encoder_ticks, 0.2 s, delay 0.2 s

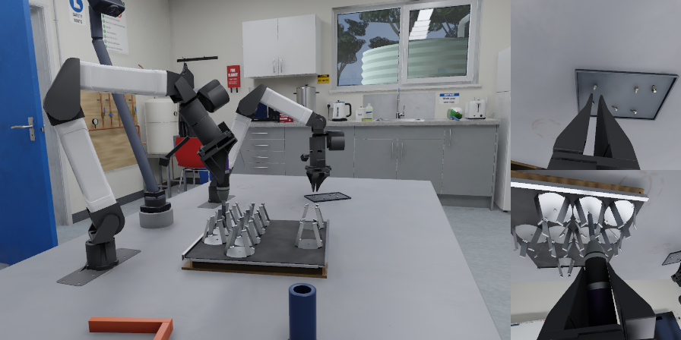R joints 51 -15 110 55 102 20, 259 -89 168, 47 25 -84, -47 89 0, 33. L joints -17 24 95 61 85 -81, 401 432 35, 3 -8 -100, 90 44 -1, 10. Camera 672 -941 344, -34 93 -16, 94 34 -3
2625,1879,3297,2670,3208,2273,33,1859,2318,3126,2745,3016,1132,10

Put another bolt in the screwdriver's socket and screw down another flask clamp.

2622,1877,3302,2666,3208,2273,23,1859,2318,3126,2745,3018,1132,10
